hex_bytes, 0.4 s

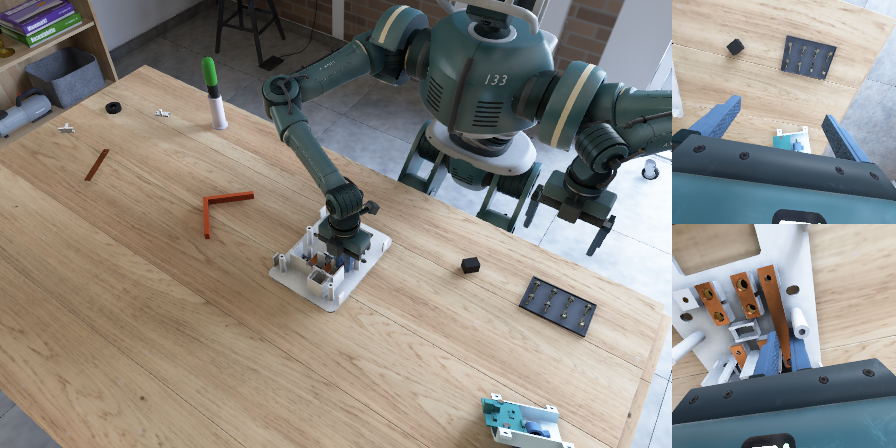R 20 997 762, 1 100 -1, 82 -1 -58, 15. L 419 761 652, 0 100 0, 82 0 -57, 110. Base. Camera 1027, 0 75 66, 100 0 0

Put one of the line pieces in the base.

800800800800800800B9A800800800800800800000800800800
